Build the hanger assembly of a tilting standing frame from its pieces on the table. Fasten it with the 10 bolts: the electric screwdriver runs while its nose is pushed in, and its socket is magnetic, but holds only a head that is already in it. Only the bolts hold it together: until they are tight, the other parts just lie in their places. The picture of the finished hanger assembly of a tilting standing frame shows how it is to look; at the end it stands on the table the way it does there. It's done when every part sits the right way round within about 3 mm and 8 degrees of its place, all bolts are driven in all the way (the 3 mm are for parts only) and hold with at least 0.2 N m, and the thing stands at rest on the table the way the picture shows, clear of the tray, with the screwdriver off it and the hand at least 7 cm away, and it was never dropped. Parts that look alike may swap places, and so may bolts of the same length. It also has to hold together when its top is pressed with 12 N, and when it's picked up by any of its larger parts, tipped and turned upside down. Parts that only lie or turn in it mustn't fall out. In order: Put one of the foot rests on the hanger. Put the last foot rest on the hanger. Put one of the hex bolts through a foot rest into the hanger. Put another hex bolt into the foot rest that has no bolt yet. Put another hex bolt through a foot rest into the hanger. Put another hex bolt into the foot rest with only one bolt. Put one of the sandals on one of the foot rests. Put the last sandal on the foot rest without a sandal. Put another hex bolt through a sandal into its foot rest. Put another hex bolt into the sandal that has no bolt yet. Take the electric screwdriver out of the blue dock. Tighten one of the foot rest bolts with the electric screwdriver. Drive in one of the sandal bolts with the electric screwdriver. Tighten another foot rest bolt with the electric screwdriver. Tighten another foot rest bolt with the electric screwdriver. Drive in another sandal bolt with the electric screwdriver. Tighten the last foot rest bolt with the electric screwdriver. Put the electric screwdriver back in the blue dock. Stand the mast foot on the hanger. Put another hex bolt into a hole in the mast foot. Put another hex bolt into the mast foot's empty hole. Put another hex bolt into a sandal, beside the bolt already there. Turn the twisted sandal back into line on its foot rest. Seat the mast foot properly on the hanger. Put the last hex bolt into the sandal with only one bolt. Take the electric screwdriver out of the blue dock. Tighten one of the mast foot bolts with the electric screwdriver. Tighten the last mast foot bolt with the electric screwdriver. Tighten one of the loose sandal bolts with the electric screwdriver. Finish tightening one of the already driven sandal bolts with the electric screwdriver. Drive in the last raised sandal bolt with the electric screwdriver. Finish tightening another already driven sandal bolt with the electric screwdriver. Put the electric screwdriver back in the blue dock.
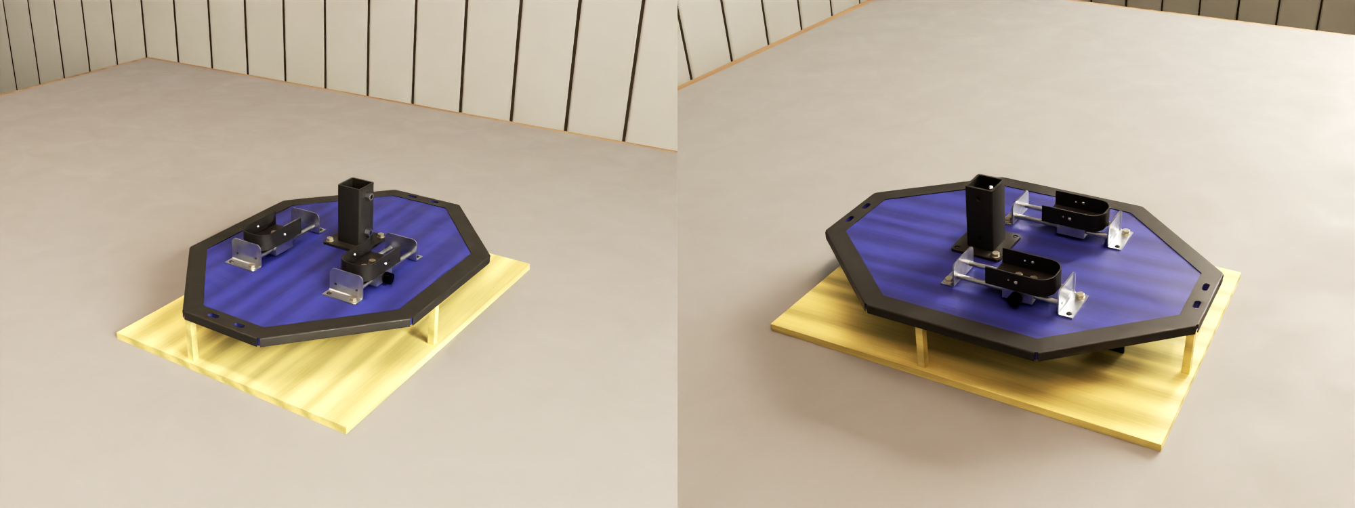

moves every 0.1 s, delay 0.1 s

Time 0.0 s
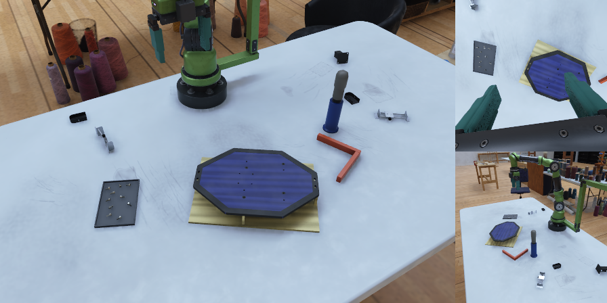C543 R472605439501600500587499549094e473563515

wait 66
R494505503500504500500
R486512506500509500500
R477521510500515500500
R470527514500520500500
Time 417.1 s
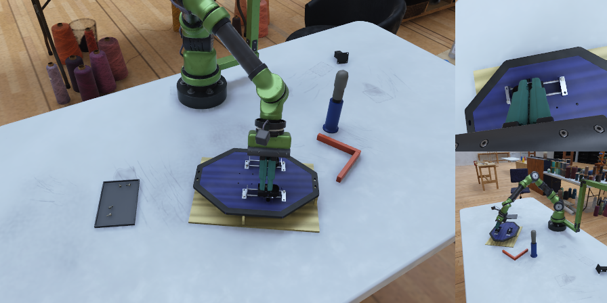C543 R518673403496589454400500509006e472582476

R500504500
R500503500
R500502500
hold
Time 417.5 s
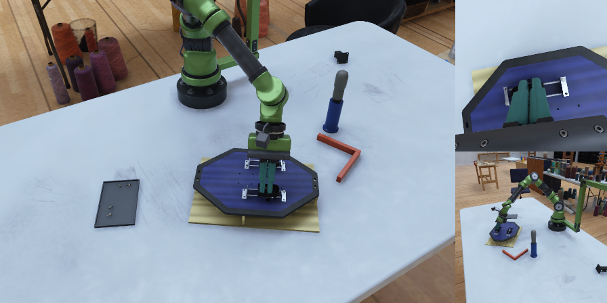C543 R518675402496589454400500509006e473583475

hold
hold
hold
hold
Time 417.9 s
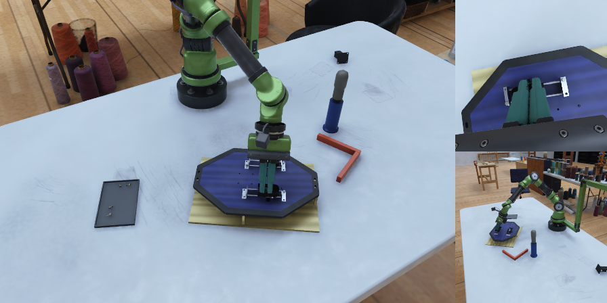C543 R518675403496589454400500509006e473583475

hold
R500501500
hold
R501501501
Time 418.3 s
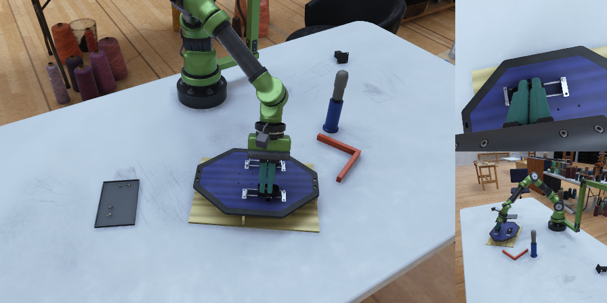C543 R518675402496589454400500509006e473583475

hold
R500501502
hold
hold
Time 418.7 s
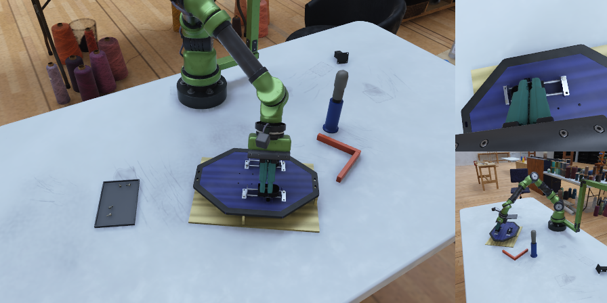C543 R518675403496589454400500509006e473583475

R500501499
hold
hold
hold
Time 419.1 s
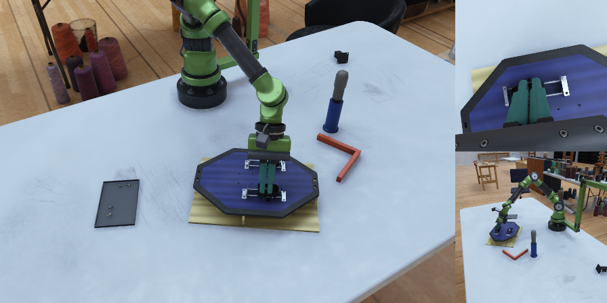C543 R518675403496589454400500509006e473583475

hold
hold
hold
hold
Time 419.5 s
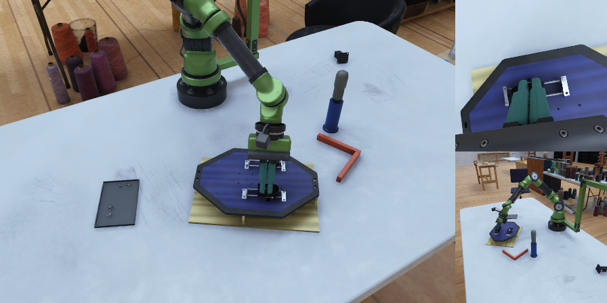C543 R518675403496589454400500509006e473583475

R500500499500500500514
R500500499500500500504
R500498500
R500495500
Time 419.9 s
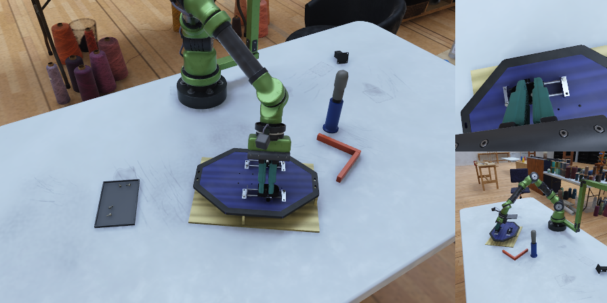C543 R518675403496589454400500509018e473583475

R500491500
R500488500
R499486500500500500540
R499485499500500500540
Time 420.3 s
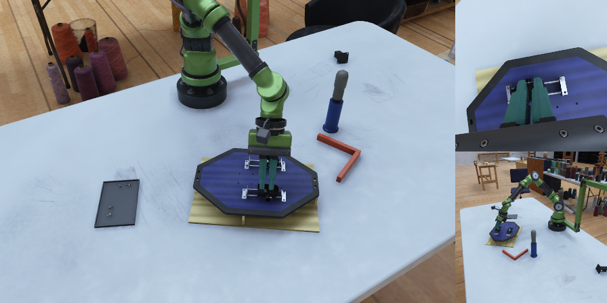C543 R519671403496589454400500509010e473582476

R500486499500500500540
R500492500500500500540
R500498500500500500533
R500501500
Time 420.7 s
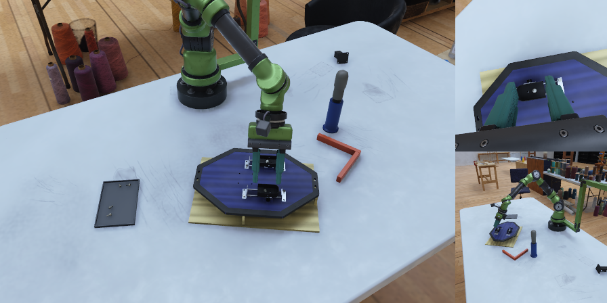C543 R518667403496589454400500509048e472580478

hold
hold
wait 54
R500492501
R502481503
